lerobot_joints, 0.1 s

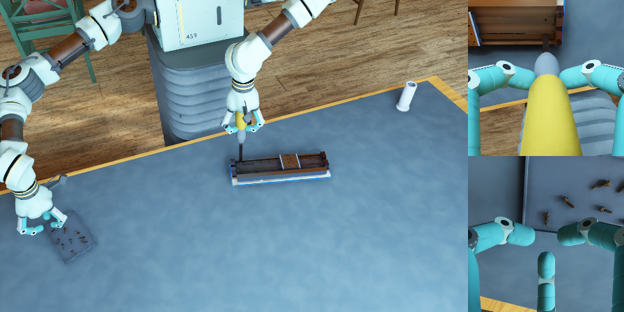R joints 54 69 -58 70 -131 100 150, 454 -589 40, 0 0 -100, 100 -4 0, 25, tips 0 -20 133, 18 10 133, -18 11 133. L joints 118 8 -122 109 -87 65 -6, 419 0 175, 1 -2 -100, 26 -96 2, 24, tips 0 23 132, 17 -9 132, -16 -9 132. Torso joints 335. Base. Camera 1218 -331 986, -63 24 -73, 36 93 0
{"right_j1.pos": 53.7, "right_j2.pos": 68.7, "right_j3.pos": -58.4, "right_j4.pos": 69.6, "right_j5.pos": -131.5, "right_j6.pos": 99.8, "right_j7.pos": 149.5, "right_grip.pos": 18, "right_thumb_x.pos": 0.0, "right_thumb_y.pos": -20.5, "right_thumb_z.pos": 132.5, "right_index_x.pos": 17.6, "right_index_y.pos": 10.3, "right_index_z.pos": 132.9, "right_middle_x.pos": -17.6, "right_middle_y.pos": 10.5, "right_middle_z.pos": 133.2, "left_j1.pos": 118.0, "left_j2.pos": 8.2, "left_j3.pos": -122.3, "left_j4.pos": 109.2, "left_j5.pos": -87.4, "left_j6.pos": 65.4, "left_j7.pos": -5.8, "left_grip.pos": 17, "left_thumb_x.pos": 0.0, "left_thumb_y.pos": 22.7, "left_thumb_z.pos": 132.0, "left_index_x.pos": 16.8, "left_index_y.pos": -9.0, "left_index_z.pos": 132.2, "left_middle_x.pos": -16.2, "left_middle_y.pos": -8.7, "left_middle_z.pos": 132.0, "t1.pos": 334.6, "forward.pos": 0.0, "left.pos": 0.0, "turn_left.pos": 0.0}

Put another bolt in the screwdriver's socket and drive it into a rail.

{"right_j1.pos": 53.7, "right_j2.pos": 68.7, "right_j3.pos": -58.4, "right_j4.pos": 69.7, "right_j5.pos": -131.5, "right_j6.pos": 99.8, "right_j7.pos": 149.5, "right_grip.pos": 17, "right_thumb_x.pos": 0.0, "right_thumb_y.pos": -20.4, "right_thumb_z.pos": 132.6, "right_index_x.pos": 17.8, "right_index_y.pos": 10.3, "right_index_z.pos": 132.8, "right_middle_x.pos": -17.7, "right_middle_y.pos": 10.6, "right_middle_z.pos": 133.1, "left_j1.pos": 117.9, "left_j2.pos": 8.1, "left_j3.pos": -122.4, "left_j4.pos": 109.2, "left_j5.pos": -87.6, "left_j6.pos": 65.2, "left_j7.pos": -5.4, "left_grip.pos": 7, "left_thumb_x.pos": 1.0, "left_thumb_y.pos": 6.8, "left_thumb_z.pos": 121.0, "left_index_x.pos": -3.1, "left_index_y.pos": 5.0, "left_index_z.pos": 114.2, "left_middle_x.pos": -1.1, "left_middle_y.pos": -0.7, "left_middle_z.pos": 120.1, "t1.pos": 334.6, "forward.pos": 0.0, "left.pos": -0.1, "turn_left.pos": 0.0}
